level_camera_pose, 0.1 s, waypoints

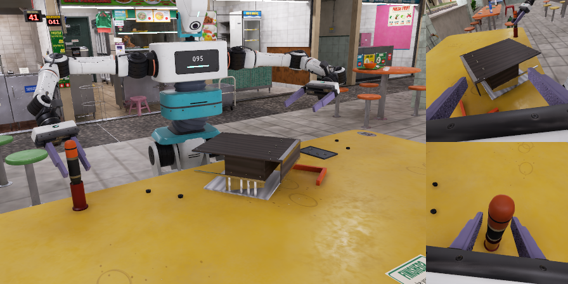R -431 365 975, 54 68 -50, -67 0 -74, 60. L 334 262 1323, -74 36 -56, -60 0 80, 128. Base. Camera 500, -1 29 96, 100 4 0
R392591494554568450433500426060 L583565581426536444440500580128 B500500500

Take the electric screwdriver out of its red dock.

R393592493554568450433500426060
